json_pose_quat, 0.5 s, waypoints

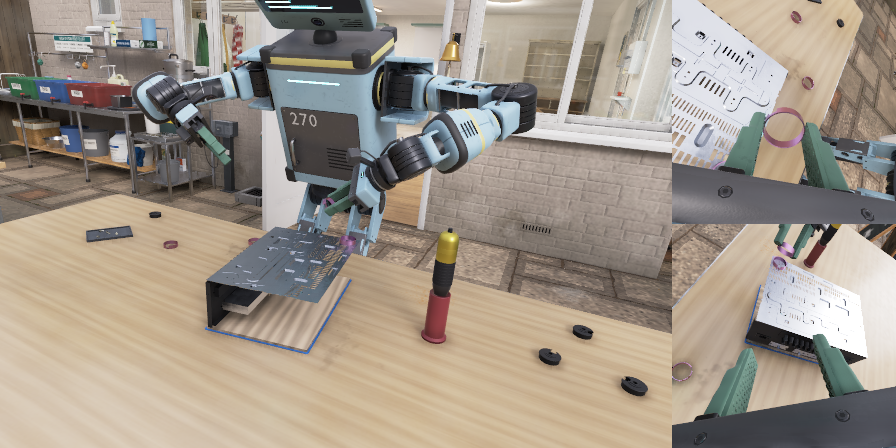R 489 -46 271, 0 81 -59, 74 39 54, 54. L 446 231 190, 0 -80 -60, -86 -31 41, 36. Base. Camera 1269 638 480, -85 -41 -35, -45 89 5
{"right": {"position": [0.489, -0.046, 0.271], "rotation": [0.183, -0.363, -0.813, -0.417], "gripper": 0.054}, "left": {"position": [0.446, 0.231, 0.190], "rotation": [0.388, 0.779, -0.441, 0.218], "gripper": 0.036}, "base": [0.000, 0.000, 0.000]}

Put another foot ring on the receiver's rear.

{"right": {"position": [0.490, -0.045, 0.265], "rotation": [0.306, -0.363, -0.672, -0.568]}, "left": {"position": [0.480, 0.078, 0.246], "rotation": [0.599, 0.728, -0.259, 0.212], "gripper": 0.001}}
